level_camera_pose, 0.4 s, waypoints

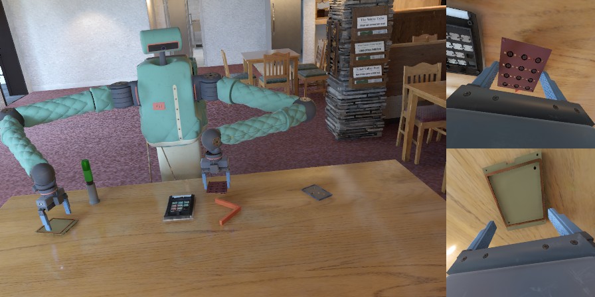R -738 781 1257, 5 100 0, 28 -1 96, 110. L -83 727 1350, 1 100 -3, 100 -1 -5, 86. Base. Camera 828, -3 38 92, 100 8 0
R315695564505600500528499596110 L479682588501600497600499495086 B500500500

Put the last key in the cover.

R315695564504600500528499596110 L444687587500600499600500498081
